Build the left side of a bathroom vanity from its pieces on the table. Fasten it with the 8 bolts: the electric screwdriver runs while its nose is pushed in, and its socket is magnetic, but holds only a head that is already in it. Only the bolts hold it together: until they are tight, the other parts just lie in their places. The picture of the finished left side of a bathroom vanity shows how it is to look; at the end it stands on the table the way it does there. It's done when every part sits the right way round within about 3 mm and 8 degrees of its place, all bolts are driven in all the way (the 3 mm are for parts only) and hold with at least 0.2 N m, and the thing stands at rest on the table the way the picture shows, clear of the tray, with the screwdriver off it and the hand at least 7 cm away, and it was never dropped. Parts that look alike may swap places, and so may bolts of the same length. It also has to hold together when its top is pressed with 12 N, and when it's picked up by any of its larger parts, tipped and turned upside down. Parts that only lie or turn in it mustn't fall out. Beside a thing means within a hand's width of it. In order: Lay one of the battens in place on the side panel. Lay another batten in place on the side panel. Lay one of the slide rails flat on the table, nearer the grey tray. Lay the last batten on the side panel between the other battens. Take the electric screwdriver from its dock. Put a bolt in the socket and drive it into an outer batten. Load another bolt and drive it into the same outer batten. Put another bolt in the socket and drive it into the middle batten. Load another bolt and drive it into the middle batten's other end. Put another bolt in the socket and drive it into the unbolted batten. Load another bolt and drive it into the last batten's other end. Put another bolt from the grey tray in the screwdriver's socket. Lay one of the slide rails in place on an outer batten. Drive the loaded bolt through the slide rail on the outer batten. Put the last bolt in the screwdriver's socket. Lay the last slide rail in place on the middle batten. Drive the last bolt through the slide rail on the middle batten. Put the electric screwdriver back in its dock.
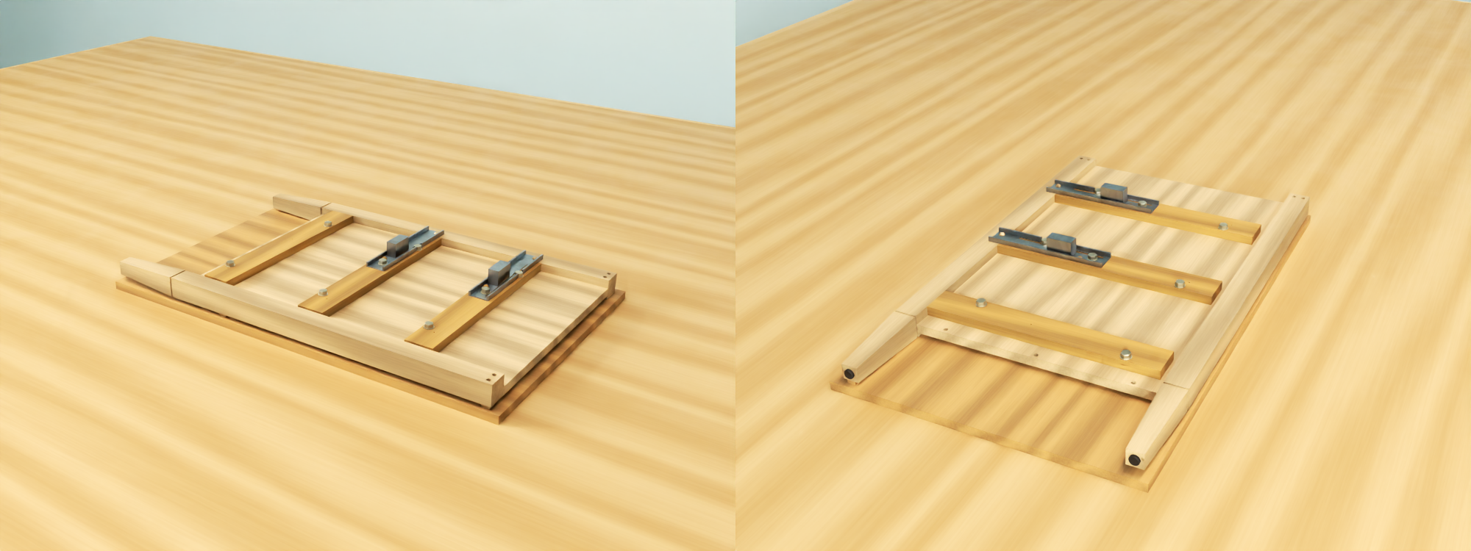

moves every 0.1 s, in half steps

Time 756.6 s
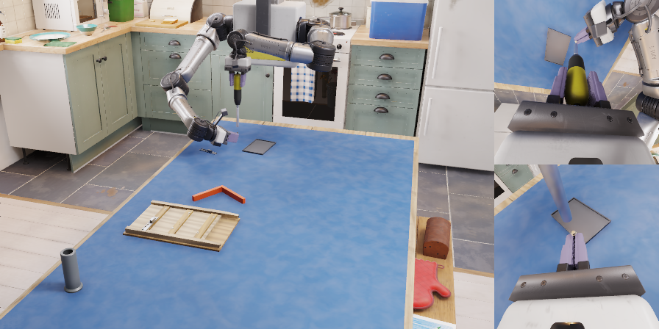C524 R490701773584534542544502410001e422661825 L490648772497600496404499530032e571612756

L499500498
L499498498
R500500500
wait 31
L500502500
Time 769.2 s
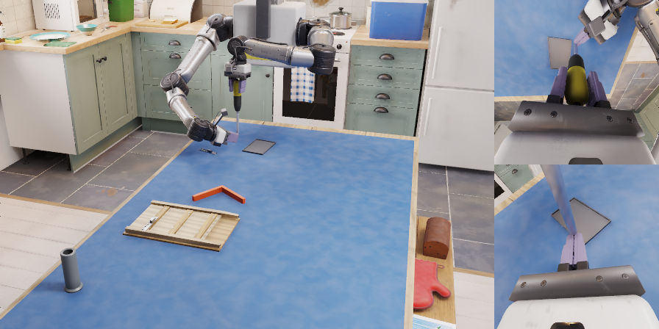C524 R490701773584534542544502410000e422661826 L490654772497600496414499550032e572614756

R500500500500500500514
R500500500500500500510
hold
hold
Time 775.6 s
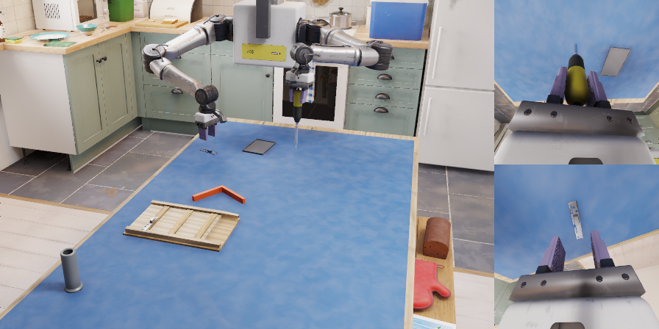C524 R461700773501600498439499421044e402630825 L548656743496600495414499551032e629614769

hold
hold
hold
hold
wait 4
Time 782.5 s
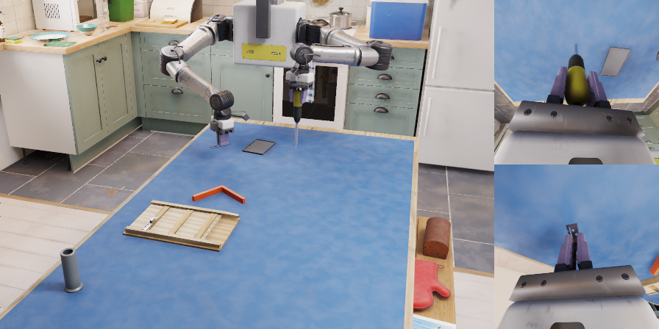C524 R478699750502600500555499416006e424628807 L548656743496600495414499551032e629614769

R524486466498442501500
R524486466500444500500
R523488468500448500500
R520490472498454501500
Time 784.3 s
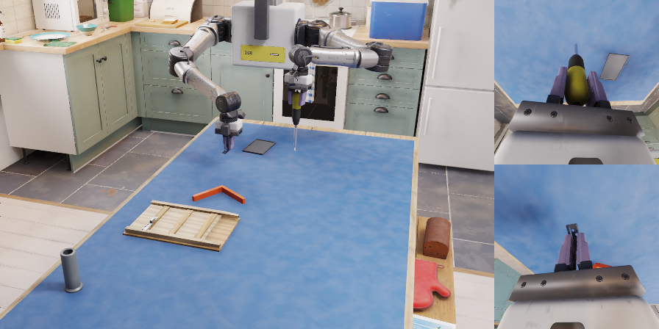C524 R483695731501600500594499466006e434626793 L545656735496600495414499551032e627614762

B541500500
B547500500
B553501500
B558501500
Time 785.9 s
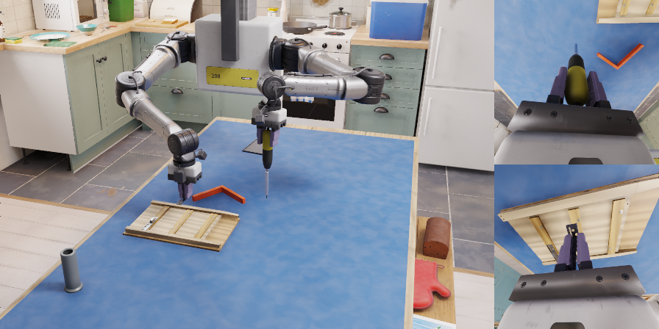C524 R450695629501600500594499466006e401626692 L512656632496600495414499550032e595614661

B544500500
B538500500
B531501500
B523500500
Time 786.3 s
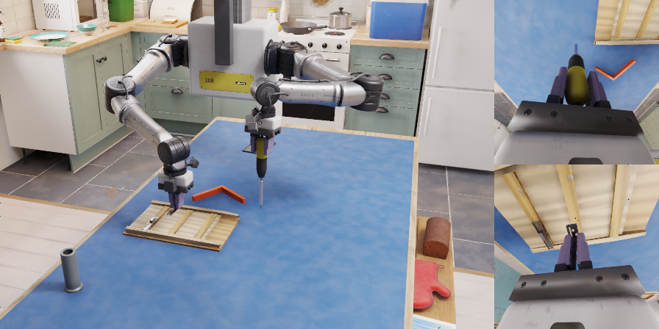C524 R445695613501600500594499466006e396626676 L508656617496600495414499550032e590614644

B515500500
B507500500
hold
hold
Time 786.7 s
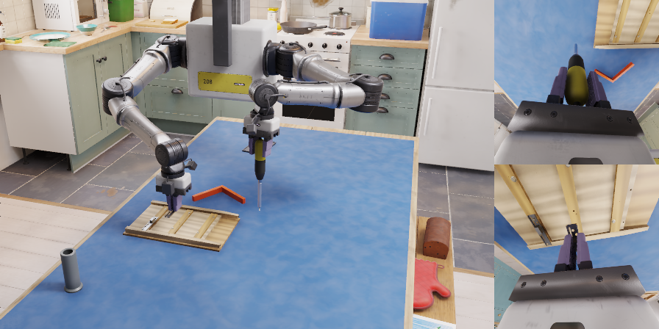C524 R444695611501600500594499466006e394626672 L507656615496600495414499550032e588614641

hold
hold
hold
hold
hold
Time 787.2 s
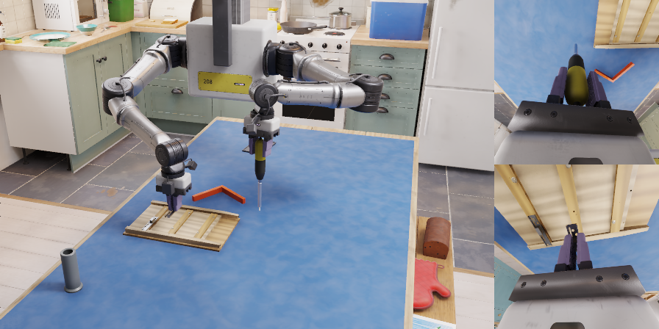C524 R444695611501600500594499466006e394626672 L507656615496600495414499550032e588614641

hold
hold
hold
hold
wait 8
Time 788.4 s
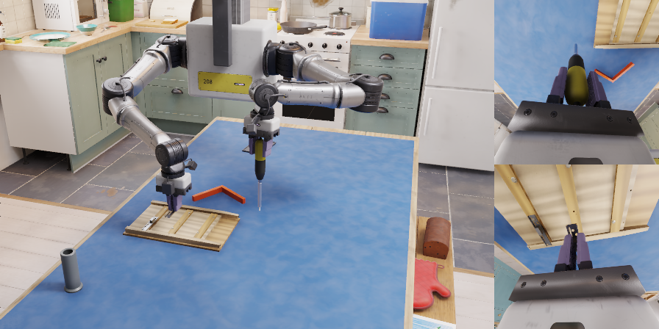C524 R444695611501600500594499466006e394626672 L507656615496600495414499550032e588614641

hold
hold
hold
hold
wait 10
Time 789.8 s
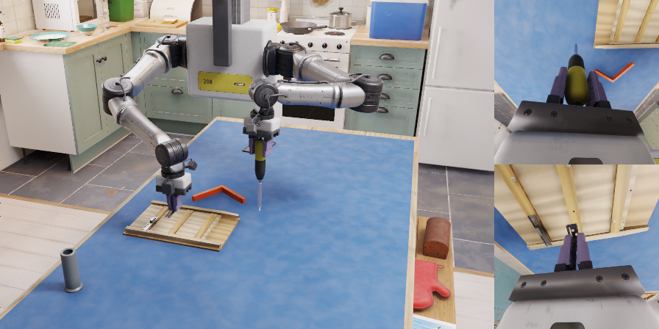C524 R444695611501600500594499466006e394626672 L507656615496600495414499550032e588614641

hold
R500508500
R500520500
R503534501501498502500
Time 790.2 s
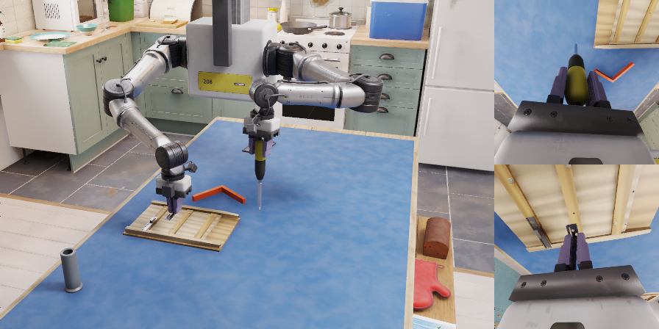C524 R444698611501600500594499466006e395627672 L507656615496600495414499550032e588614641

R503546503
R503542503
R503530501
R499516498
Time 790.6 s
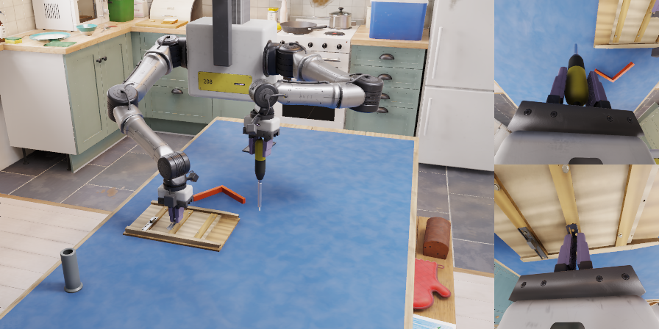C524 R445706612501600501594500467006e398632672 L507656615496600495414499550032e588614641

R500506500
hold
hold
hold
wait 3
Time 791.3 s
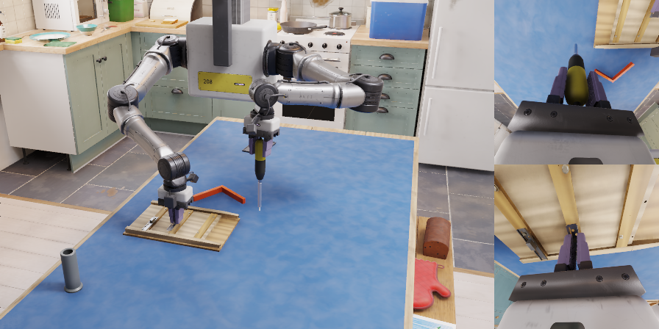C524 R445707612501600501594500467006e398633672 L507656615496600495414499550032e588614641

hold
hold
hold
hold
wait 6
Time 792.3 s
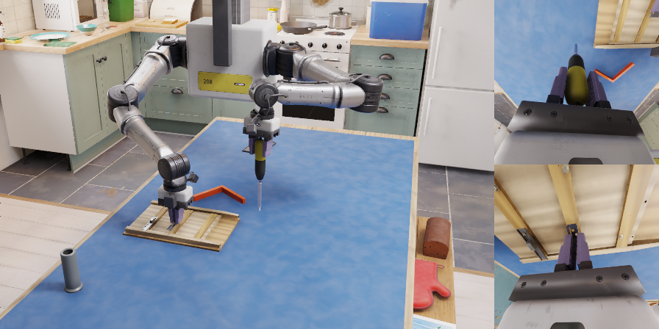C524 R445707612501600501594500467006e398633672 L507656615496600495414499550032e588614641

hold
hold
hold
hold
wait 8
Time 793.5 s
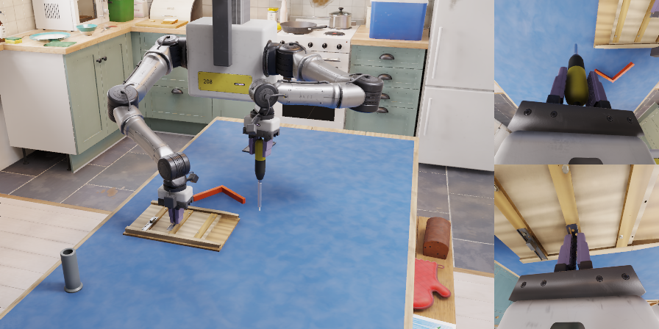C524 R445707612501600501594500467006e398633672 L507656615496600495414499550032e588614641

hold
hold
R500506500
R500512500
R500514500
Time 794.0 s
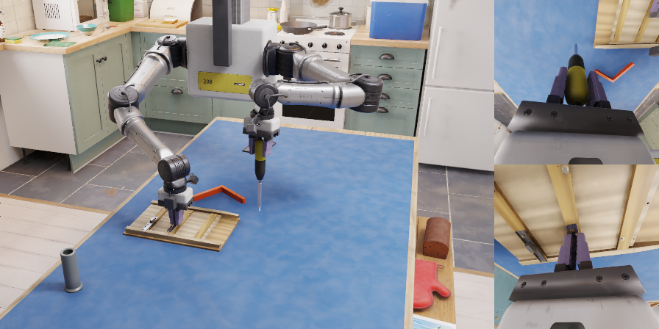C524 R445708612501600501594500467006e398633672 L507656615496600495414499550032e588614641

R499510498
R499506498
R502504499
R502504499
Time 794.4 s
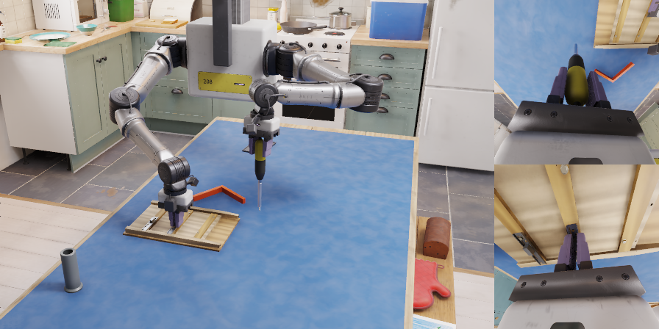C524 R445710612501600501594500467006e399634672 L507656615496600495414499550032e588614641

R500504500
R500504500
R500504500502500499500
hold
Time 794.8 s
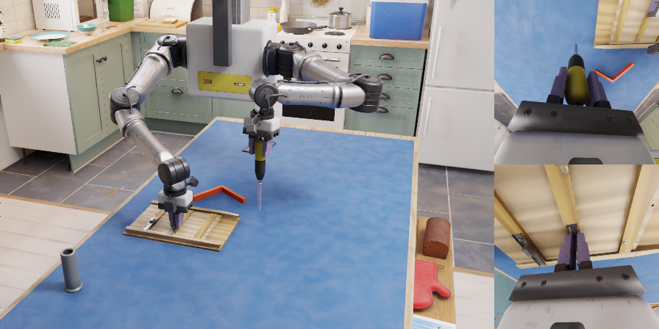C524 R445710612501600501594500467006e399635672 L507656615496600495414499550032e588614641

hold
R500502500500500500500
hold
hold
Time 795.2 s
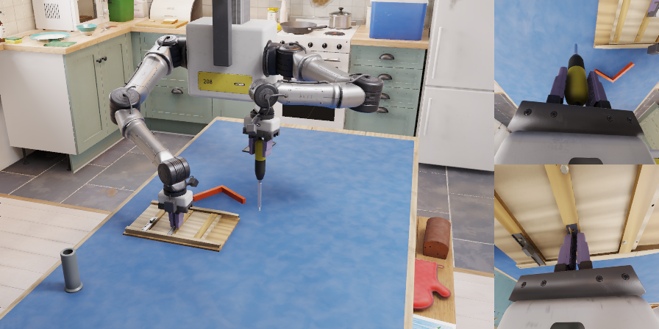C524 R445710612501600501594500467006e399635672 L507656615496600495414499550032e588614641

hold
hold
hold
hold
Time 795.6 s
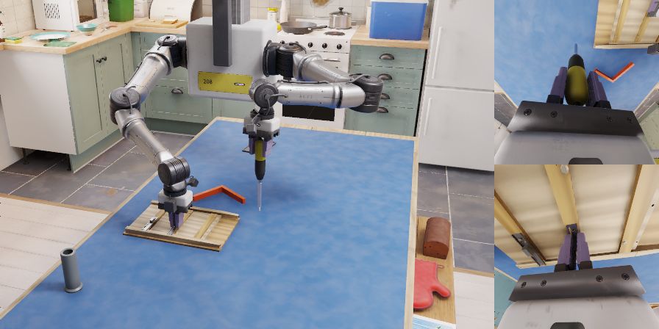C524 R445710612501600501594500467006e399635672 L507656615496600495414499550032e588614641

hold
hold
hold
hold
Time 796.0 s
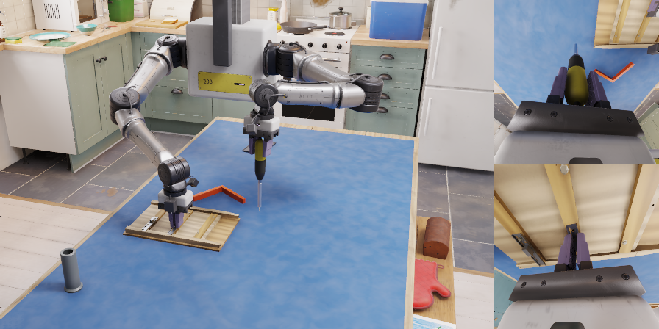C524 R445710612501600501594500467006e399635672 L507656615496600495414499550032e588614641

hold
hold
hold
hold
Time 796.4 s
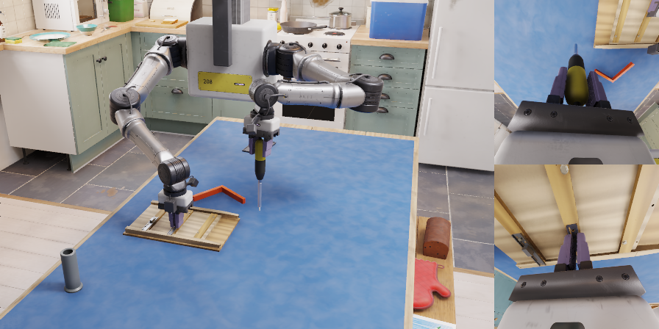C524 R445710612501600501594500467006e399635672 L507656615496600495414499550032e588614641

hold
hold
hold
hold
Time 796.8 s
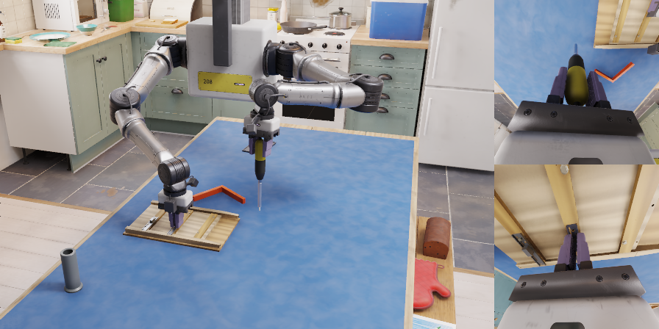C524 R445710612501600501594500467006e399635672 L507656615496600495414499550032e588614641

hold
hold
hold
hold
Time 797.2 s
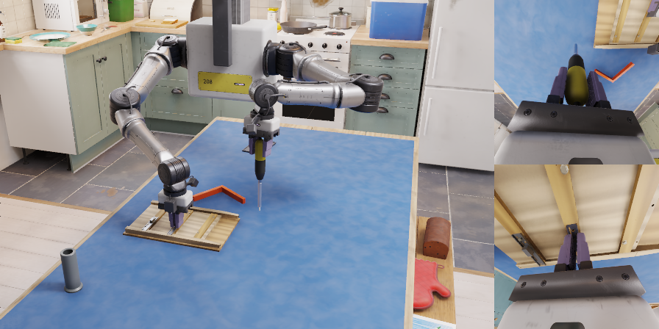C524 R445710612501600501594500467006e399635672 L507656615496600495414499550032e588614641

hold
hold
hold
hold
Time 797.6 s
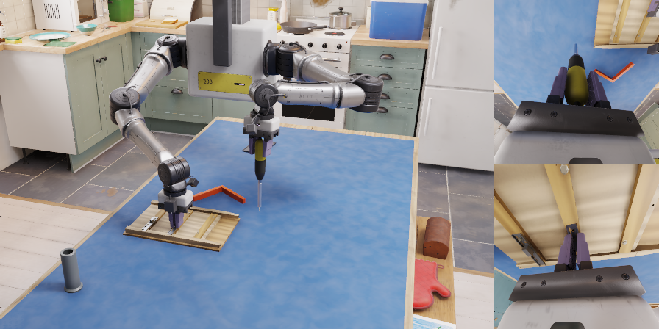C524 R445710612501600501594500467006e399635672 L507656615496600495414499550032e588614641

hold
hold
hold
hold
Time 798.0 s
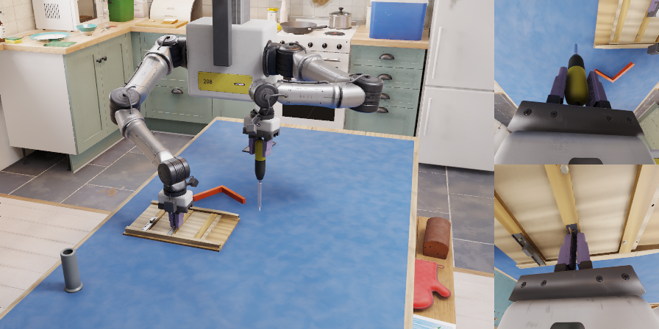C524 R445710612501600501594500467006e399635672 L507656615496600495414499550032e588614641

hold
hold
hold
hold
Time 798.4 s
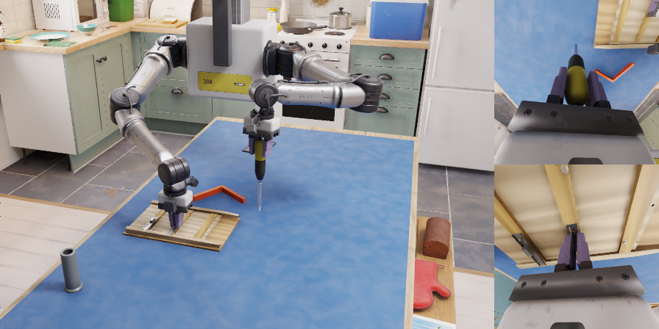C524 R445710612501600501594500467006e399635672 L507656615496600495414499550032e588614641

hold
hold
hold
hold
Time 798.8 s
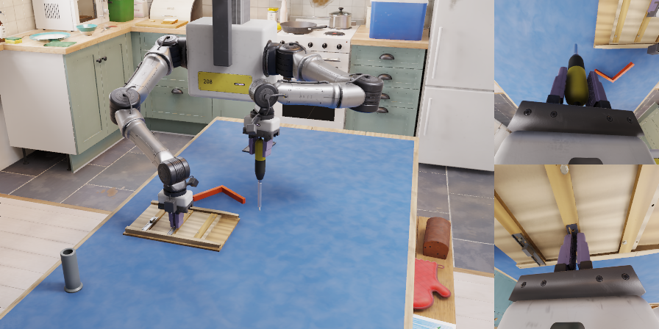C524 R445710612501600501594500467006e399635672 L507656615496600495414499550032e588614641

hold
hold
hold
hold
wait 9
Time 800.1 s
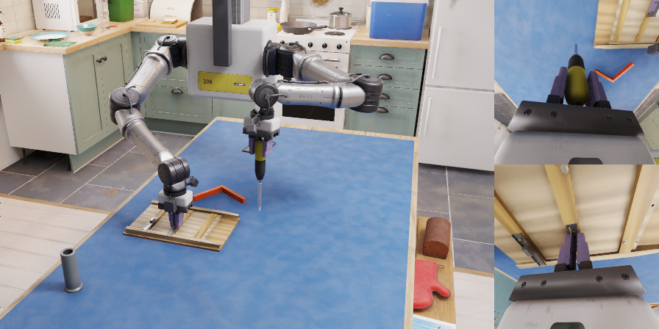C524 R445710612501600501594500467006e399635672 L507656615496600495414499550032e588614641

hold
hold
hold
hold
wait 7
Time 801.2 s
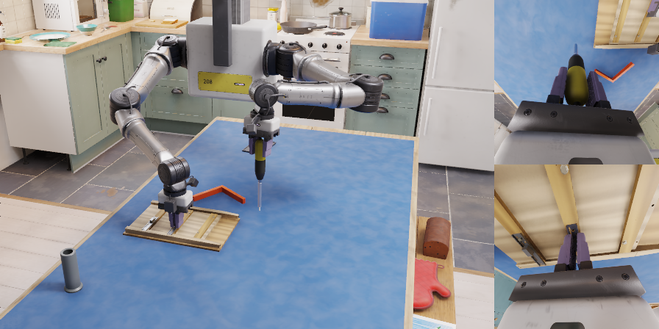C524 R445710612501600501594500467006e399635672 L507656615496600495414499550032e588614641

hold
hold
hold
hold
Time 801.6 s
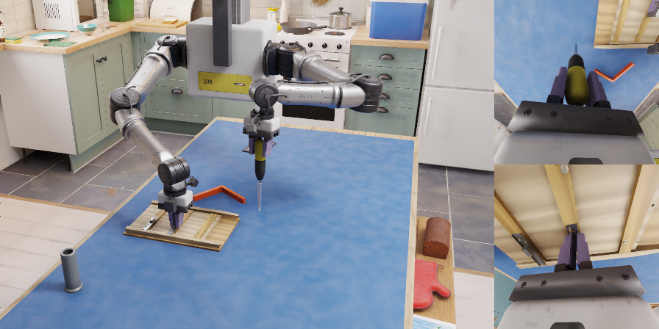C524 R445710612501600501594500467006e399635672 L507656615496600495414499550032e588614641

hold
hold
hold
hold
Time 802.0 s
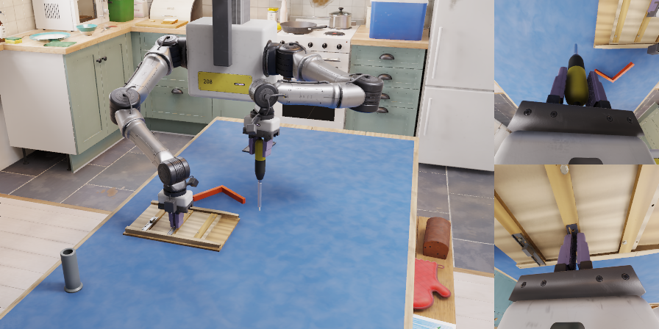C524 R445710612501600501594500467006e399635672 L507656615496600495414499550032e588614641

hold
hold
hold
hold
